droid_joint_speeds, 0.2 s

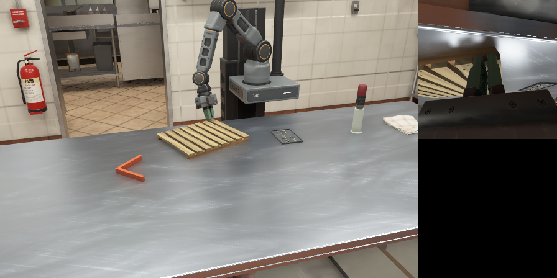R joints 68 39 122 53 28 -138, 262 -316 38, 34 12 -93, -36 93 -1, 6. Torso joints 496. Base. Camera 1879 -716 638, -89 22 -40, 25 97 -2

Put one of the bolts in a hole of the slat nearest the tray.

[0.00, 0.00, 0.00, 0.02, 0.00, -0.01, 0.79, 0.000, 0.000, 0.000, 0.00]
